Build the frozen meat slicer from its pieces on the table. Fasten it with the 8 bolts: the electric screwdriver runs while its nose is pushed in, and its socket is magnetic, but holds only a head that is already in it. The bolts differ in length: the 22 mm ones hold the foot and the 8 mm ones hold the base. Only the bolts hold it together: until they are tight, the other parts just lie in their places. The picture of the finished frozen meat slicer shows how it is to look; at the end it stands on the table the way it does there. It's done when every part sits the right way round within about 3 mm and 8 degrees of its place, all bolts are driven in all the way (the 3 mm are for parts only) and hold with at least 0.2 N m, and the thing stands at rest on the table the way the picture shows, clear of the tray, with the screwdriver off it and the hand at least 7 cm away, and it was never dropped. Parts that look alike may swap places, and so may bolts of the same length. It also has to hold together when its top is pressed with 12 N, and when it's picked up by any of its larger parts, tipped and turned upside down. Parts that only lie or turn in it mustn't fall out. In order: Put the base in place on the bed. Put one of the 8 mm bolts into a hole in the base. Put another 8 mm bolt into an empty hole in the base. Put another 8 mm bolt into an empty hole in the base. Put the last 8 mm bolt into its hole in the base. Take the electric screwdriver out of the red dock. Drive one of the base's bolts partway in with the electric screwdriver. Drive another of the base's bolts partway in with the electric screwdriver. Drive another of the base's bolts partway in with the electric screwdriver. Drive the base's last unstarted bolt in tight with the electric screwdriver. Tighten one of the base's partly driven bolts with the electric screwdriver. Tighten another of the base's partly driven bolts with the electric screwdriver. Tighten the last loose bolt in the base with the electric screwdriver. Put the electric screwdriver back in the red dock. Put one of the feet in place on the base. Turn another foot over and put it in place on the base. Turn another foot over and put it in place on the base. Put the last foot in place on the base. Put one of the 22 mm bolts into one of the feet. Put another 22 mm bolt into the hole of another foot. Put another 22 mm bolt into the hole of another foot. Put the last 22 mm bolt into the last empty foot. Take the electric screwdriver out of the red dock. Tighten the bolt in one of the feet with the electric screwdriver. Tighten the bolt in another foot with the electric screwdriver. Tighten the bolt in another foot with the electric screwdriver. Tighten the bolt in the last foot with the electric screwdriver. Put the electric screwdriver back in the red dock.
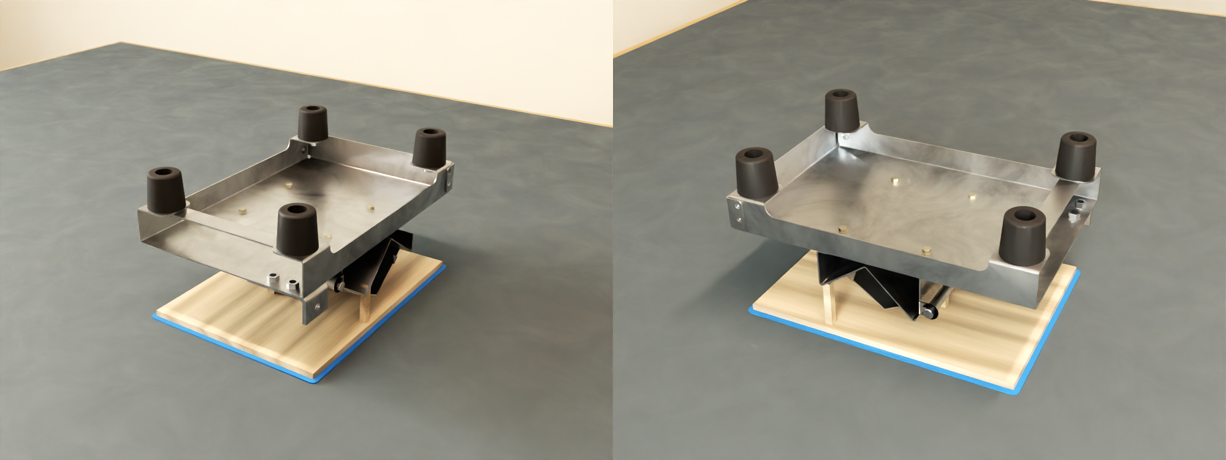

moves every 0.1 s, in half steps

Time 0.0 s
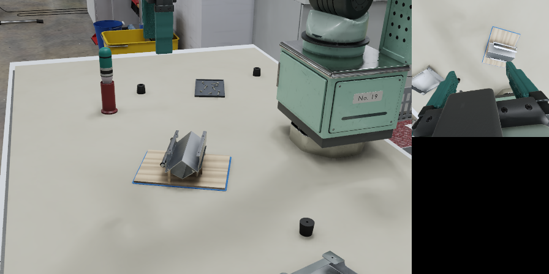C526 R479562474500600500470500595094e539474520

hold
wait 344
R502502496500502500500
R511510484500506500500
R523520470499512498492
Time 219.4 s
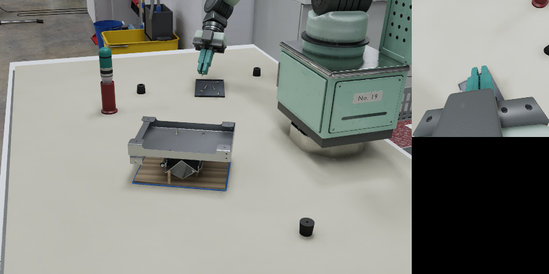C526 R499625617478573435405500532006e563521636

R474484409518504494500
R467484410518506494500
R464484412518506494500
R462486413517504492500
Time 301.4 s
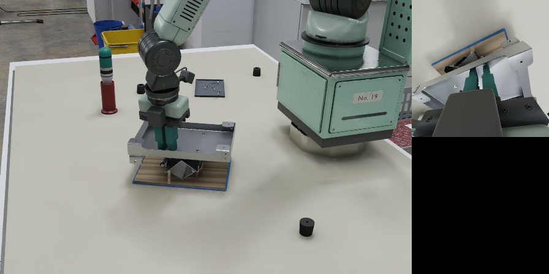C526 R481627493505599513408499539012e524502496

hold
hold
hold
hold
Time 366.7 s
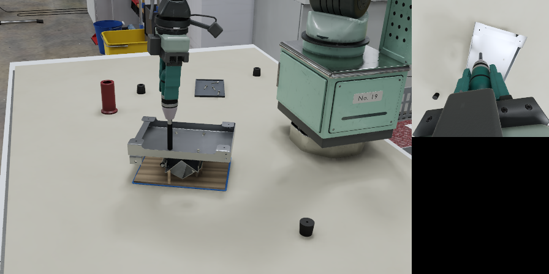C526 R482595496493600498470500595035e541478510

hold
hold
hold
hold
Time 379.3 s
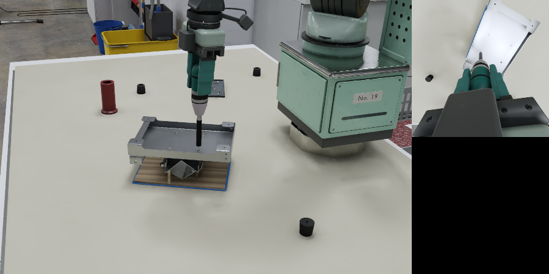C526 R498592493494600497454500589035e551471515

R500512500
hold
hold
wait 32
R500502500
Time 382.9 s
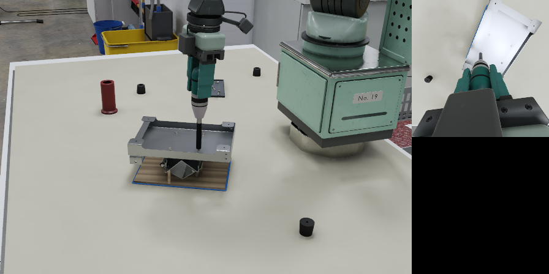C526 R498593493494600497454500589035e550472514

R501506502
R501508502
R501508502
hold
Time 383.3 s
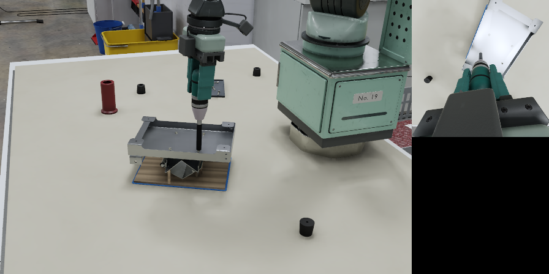C526 R498594493494600497454500589035e549472514

hold
R502506499
hold
R501506502
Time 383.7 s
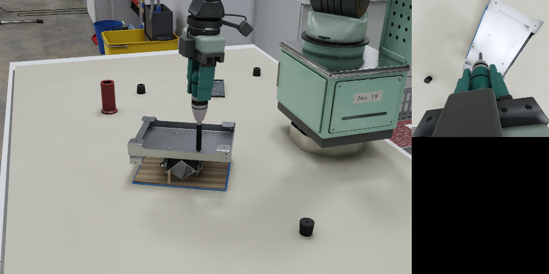C526 R498594493494600497454500589035e549472514

hold
R501506502
hold
R503506500
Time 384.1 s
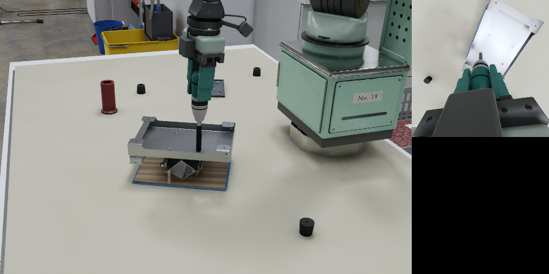C526 R498595493494600497454500589035e549472514

R503506500
hold
hold
hold
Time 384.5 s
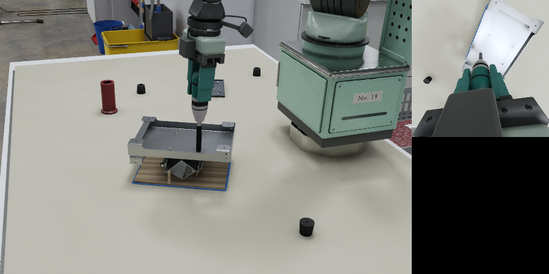C526 R498595493493600497454500589035e549472514

hold
Re484500515
hold
R501502502
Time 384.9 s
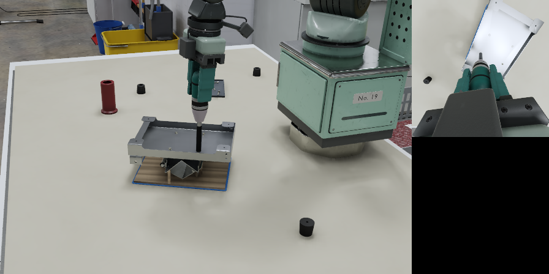C526 R498595493493600497454500589035e547472516

R503500500
hold
hold
R501502502
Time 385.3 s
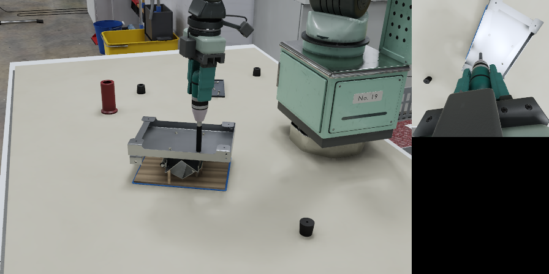C526 R498595493493600497454500589035e547472516

hold
hold
hold
hold
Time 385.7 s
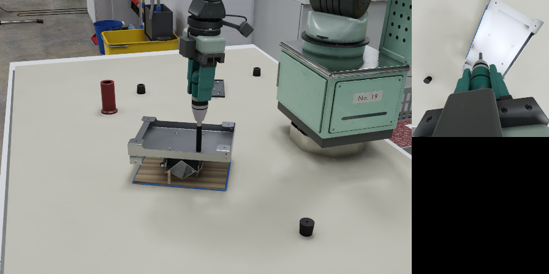C526 R498595493493600497454500589035e547472516

hold
hold
hold
hold
hold
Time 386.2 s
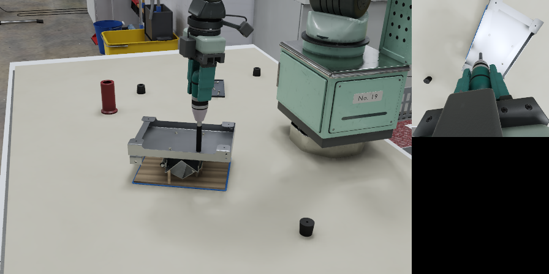C526 R498595493493600497454500589035e547472516

hold
hold
hold
hold
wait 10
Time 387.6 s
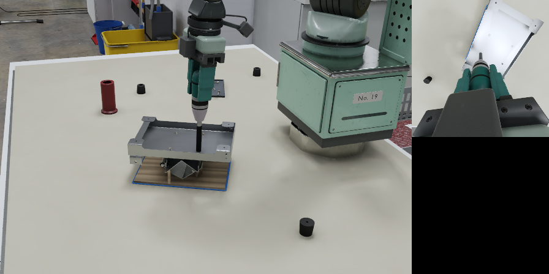C526 R498595493493600497454500589035e547472516

hold
hold
hold
hold
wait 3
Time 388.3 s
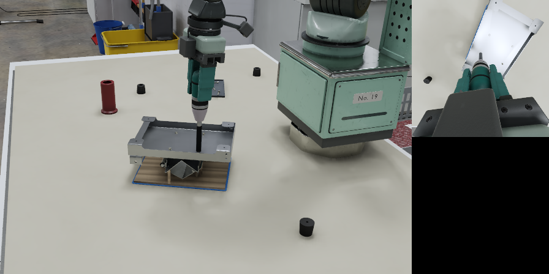C526 R498595493493600497454500589035e547472516

hold
hold
hold
hold
hold
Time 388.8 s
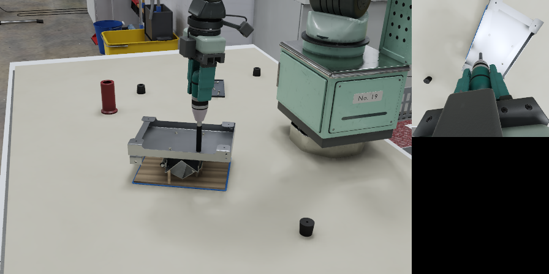C526 R498595493493600497454500589035e547472516

hold
hold
hold
hold
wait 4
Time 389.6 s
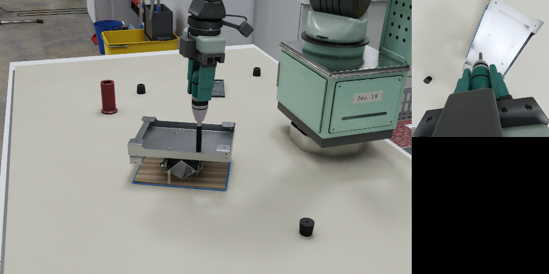C526 R498595493493600497454500589035e547472516

hold
hold
hold
hold
hold
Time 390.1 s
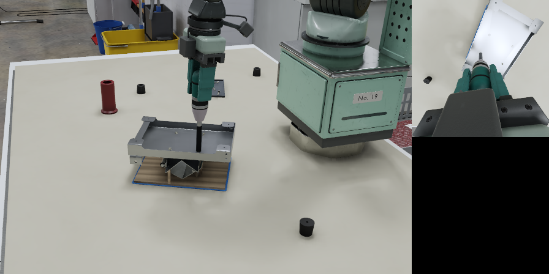C526 R498595493493600497454500589035e547472516

hold
hold
R503498500
R503492500
R501484502502498499500
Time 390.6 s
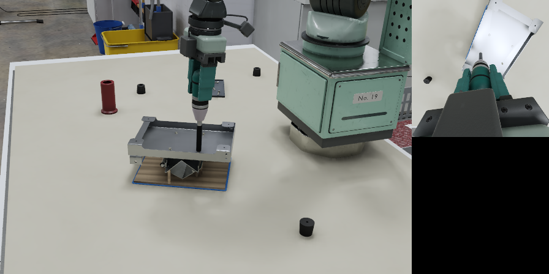C526 R498594494493600497454500589035e548471516

R501476504502494499500
R500480507500486500500
R503488510500478503500
R505494514501472504500
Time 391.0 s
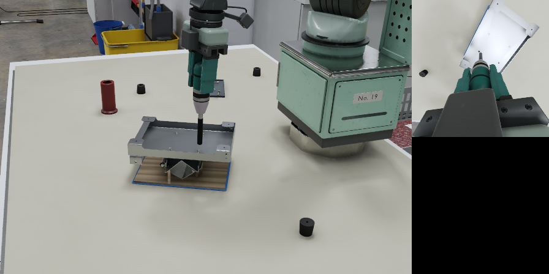C526 R499591495493600497443499582035e549470519

R505496516501468504500
R506496518501464504500
R507498520501464504500
R506498518501464504500
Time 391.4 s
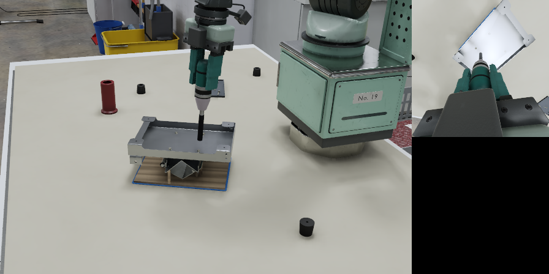C526 R500591499490599495425496566035e550468524

R504498519501464504500
R504498519501464504500
R502498519501466504500
R499498518501466504500
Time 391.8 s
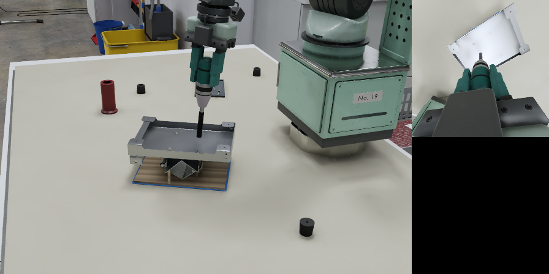C526 R501591503489599493410493544035e550466528

R499500518498464504500
R500498520498464504500
R504498522498464504500
R507498522498464504500
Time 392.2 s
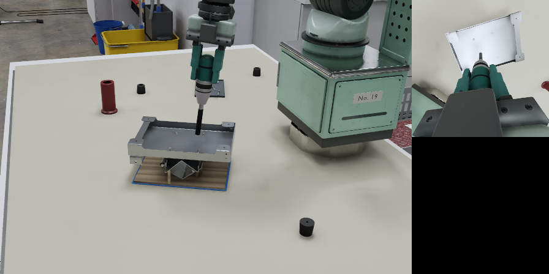C526 R501591507488599489402490518035e549465534

R508498524498464504500
R510498527498464504500
R512498529498464504500
R510500527498468504500
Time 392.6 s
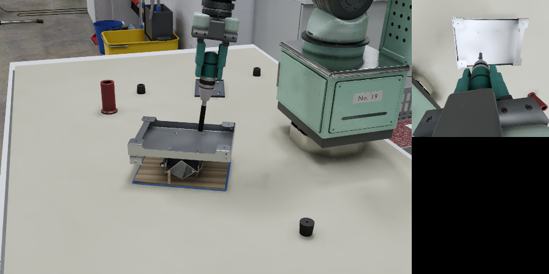C526 R503591513488598484401487493035e549464541

R512500526498470504500
R510500523498474501500
R507502520498478501500
R505506514498482501500
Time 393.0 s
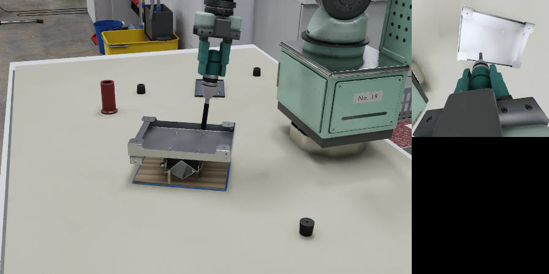C526 R505591518490598481404485475035e548464547

R503512508498488501500
R500510503
hold
R500500500
hold
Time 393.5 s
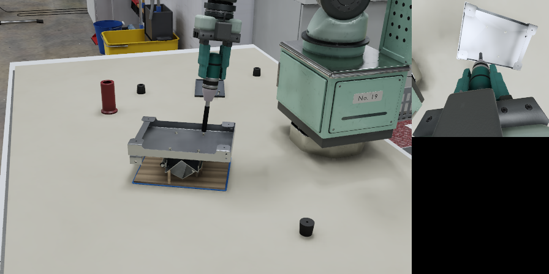C526 R505593518490598480405485472035e546465549

hold
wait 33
R500502500
R500506500
R503508500
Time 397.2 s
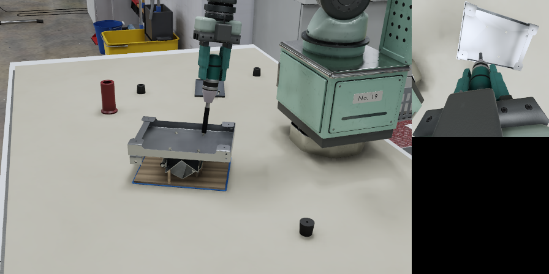C526 R505594518490598480405485472035e545465549

R503508500
R501508502
hold
hold
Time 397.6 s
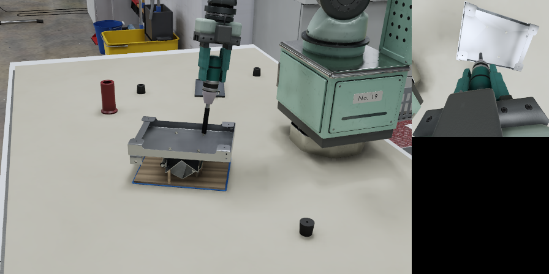C526 R505595518490597480405484472035e544466549

hold
R503506500
R502506499503500498500
R498506494506498495500
R494504492510498493500
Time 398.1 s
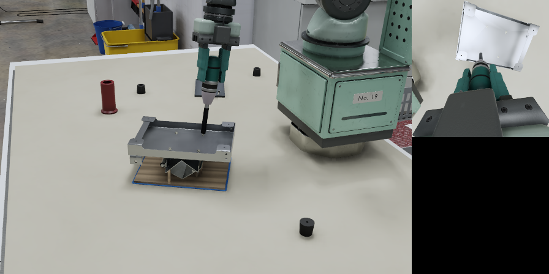C526 R504595517491598482405486471035e544466548

R493506488512500489500
R492508483512500489500
R492508483512500489500
R492508486508500491500
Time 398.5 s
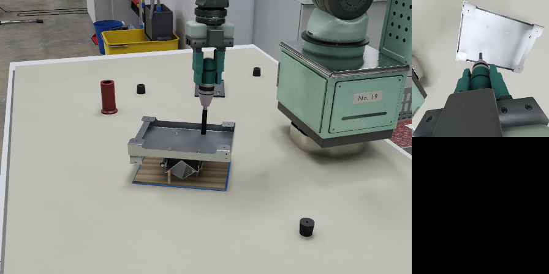C526 R502595514498600491405495470035e542467540

R494508489508500491500
R497508492
hold
R502508499499500498500
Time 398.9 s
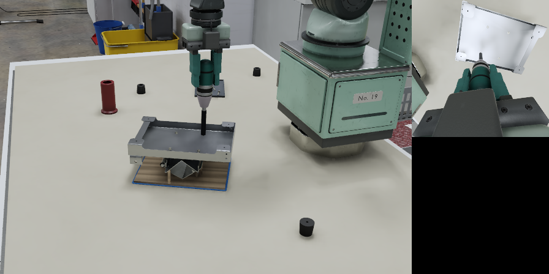C526 R501596513500600494405499470035e540468537

hold
R502506499
hold
hold
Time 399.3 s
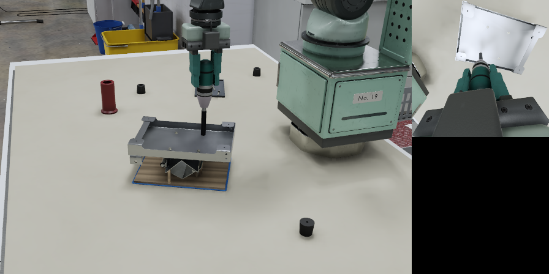C526 R501596513500600494405499470035e540468537

hold
hold
R503508500
hold
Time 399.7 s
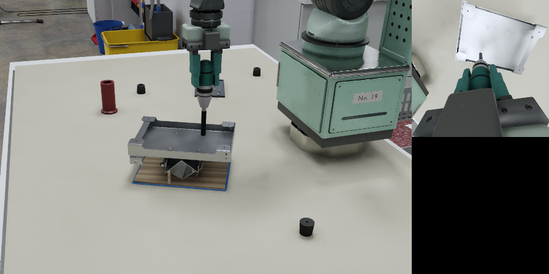C526 R501596513500600494405498470035e540469537

R502506499
hold
hold
hold
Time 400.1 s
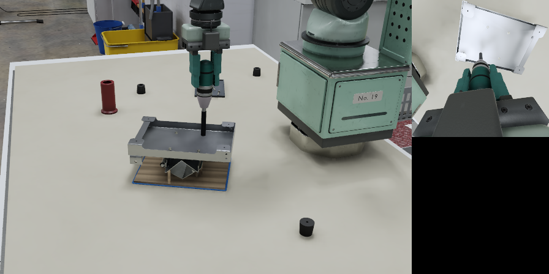C526 R501596513500600494405499470035e540469537

R503508500
hold
hold
hold
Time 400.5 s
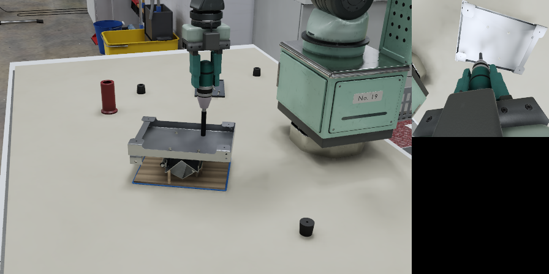C526 R501596513500600494405498470035e540469537

hold
hold
hold
hold
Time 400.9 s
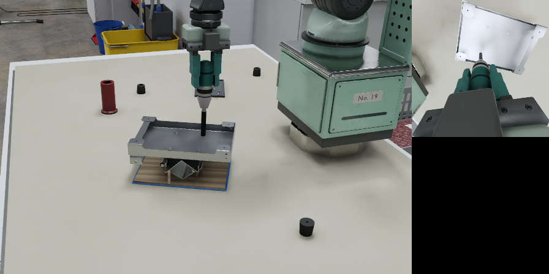C526 R501596513500600494405498470035e540469537

hold
hold
hold
hold
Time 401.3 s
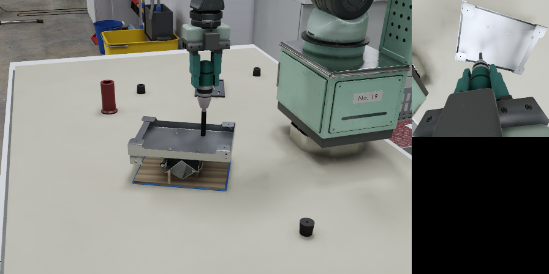C526 R501596513500600494405498470035e540469537

Re472508543
hold
hold
hold
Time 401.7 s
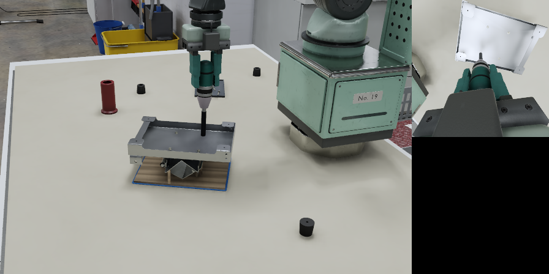C526 R501596513500600494405498470035e538469542

hold
hold
hold
hold
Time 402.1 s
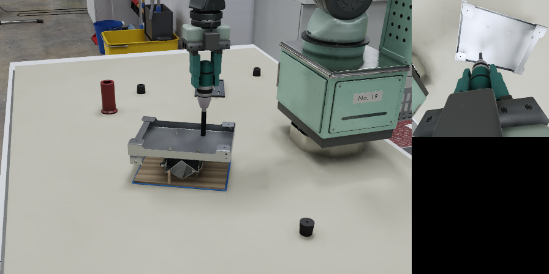C526 R501596513500600494405498470035e538469542

R503504498
R503494498
R502482499
R493476500499504498500
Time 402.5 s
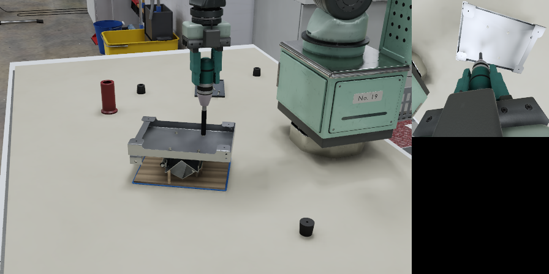C526 R501595513500600494405498470035e539468543

R478472501499508498500
R458482504500512500500
R442494506500516500500
R442500506500518500500
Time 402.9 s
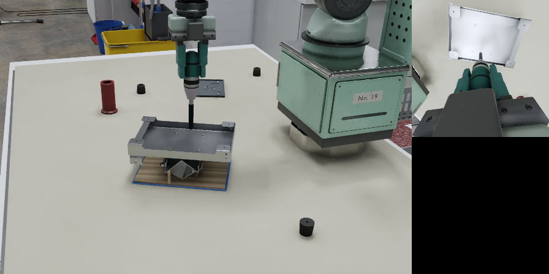C526 R492591514501600493402499480035e537469544

R446502505500518500500
R465506504500512500500
R480512503
R493510500
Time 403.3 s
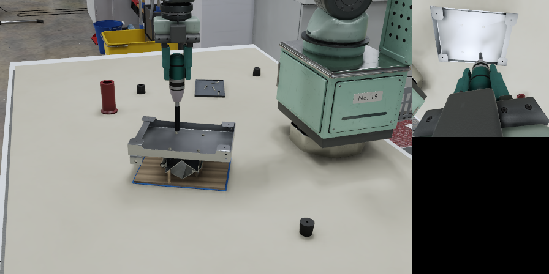C526 R485593515500600493401500487035e532472544

R497504500
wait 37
R501498502
R500498503
hold
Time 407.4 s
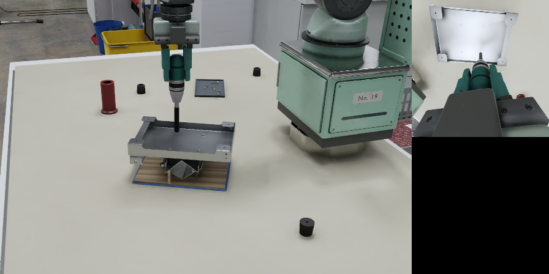C526 R485594515500600493401499487035e532473544

R500498503
hold
hold
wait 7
R500500500
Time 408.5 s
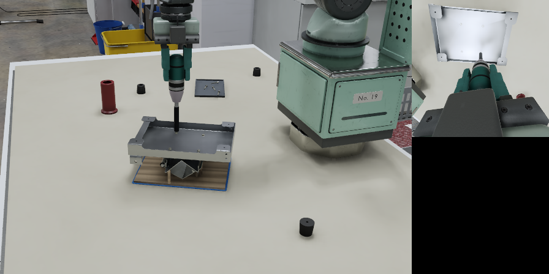C526 R485594515500600493401499487035e532473544

R500504500
R501506502
R501508502
R501508502
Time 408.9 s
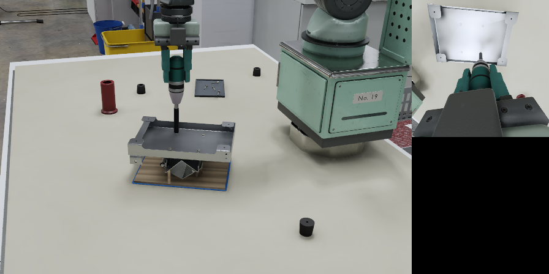C526 R485595515500600493401499487035e531473544

R501510502
hold
hold
hold
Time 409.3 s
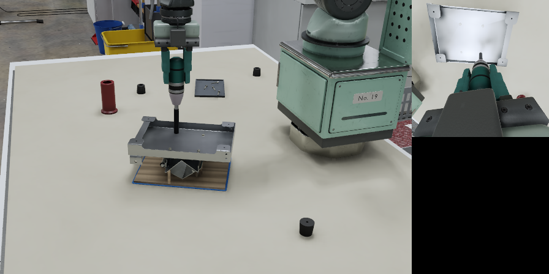C526 R485595515500600493401499487035e531473544

R501506502
hold
hold
R503508500
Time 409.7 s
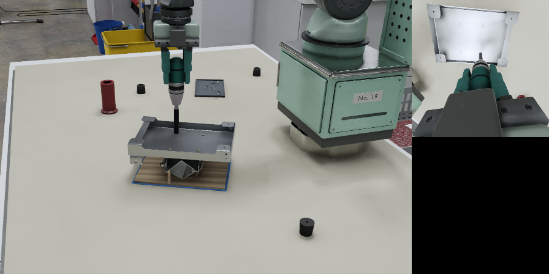C526 R485595516500600493401499487035e530473544

hold
hold
hold
R501506502
